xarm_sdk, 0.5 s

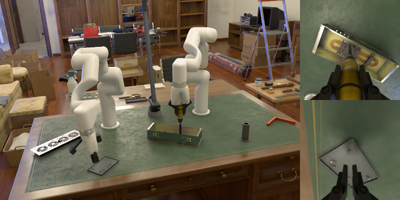R 549 -458 68, -2 12 -99, -98 -22 -1, 8. L 428 45 202, 0 0 -100, -12 -99 0, 32. Camera 1867 -446 856, -91 20 -36, 24 97 -5
right.set_servo_cartesian([549.5, -457.5, 67.9, -179.7, 6.8, -77.3])
right.set_gripper_position(76)
left.set_servo_cartesian([427.9, 45.1, 201.9, -179.8, -0.1, -7.0])
left.set_gripper_position(310)

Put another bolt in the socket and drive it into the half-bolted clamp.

right.set_servo_cartesian([550.3, -458.5, 64.1, -179.6, 6.1, -78.3])
right.set_gripper_position(86)
left.set_servo_cartesian([427.8, 45.1, 202.7, -179.6, -0.1, -7.1])
left.set_gripper_position(0)
